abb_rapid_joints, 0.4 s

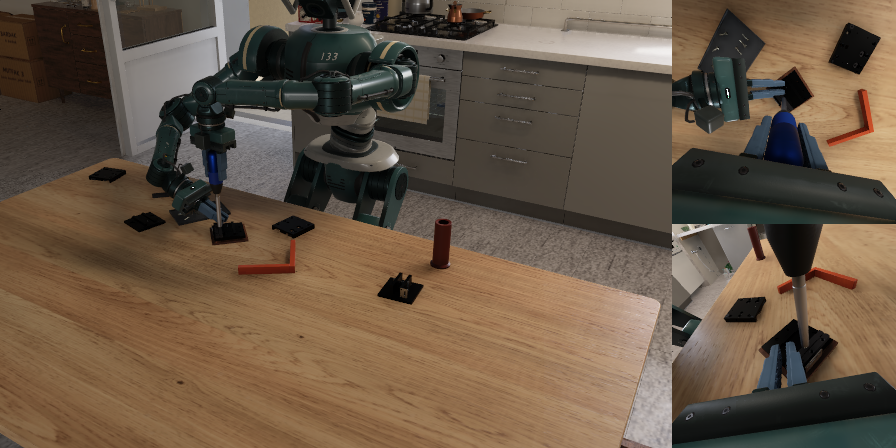R joints 42 44 -64 87 -58 59 -87, 424 -78 797, -14 87 -47, 99 17 1, 9. L joints 95 4 -94 80 -85 87 -105, 449 -60 935, 1 0 -100, 3 100 0, 35. Torso joints 355. Base. Camera 1541 1026 1551, -74 -50 -45, -55 83 0
T_ROB_R: MoveAbsJ [42.4,43.7,-64.1,87.3,-58.3,59.0,-86.5], vmax, fine, tool0;
T_ROB_R: g_MoveTo 8.5;
T_ROB_L: MoveAbsJ [95.0,3.5,-94.0,80.4,-84.6,87.1,-105.0], vmax, fine, tool0;
T_ROB_L: g_MoveTo 35.1;
Set_torso [354.6];
Set_base [0.0,0.0,0.0];

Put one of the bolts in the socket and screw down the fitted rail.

T_ROB_R: MoveAbsJ [42.5,43.6,-64.3,87.0,-58.6,59.0,-86.3], vmax, fine, tool0;
T_ROB_R: g_MoveTo 9.8;
T_ROB_L: MoveAbsJ [94.6,3.4,-94.4,80.4,-84.9,86.7,-105.7], vmax, fine, tool0;
T_ROB_L: g_MoveTo 0.0;
Set_base [0.0,0.2,0.0];
